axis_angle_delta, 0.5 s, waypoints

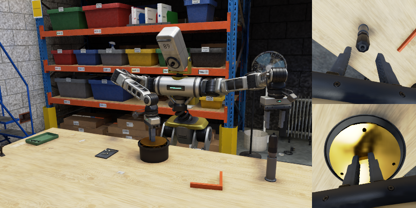R 445 -4 106, 1 0 -100, -68 -73 -1, 17. L 460 573 250, 0 0 -100, 50 -86 0, 50. Base. Camera 1634 596 602, -88 -42 -23, -43 90 -3

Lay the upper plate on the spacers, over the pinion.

right position: -0.2 -0.1 -0.6; rotation: -0.57 0.55 0.61 0.9; gripper: 0.0
left position: 0.0 0.0 0.0; rotation: -0.05 -0.40 -0.92 0.8
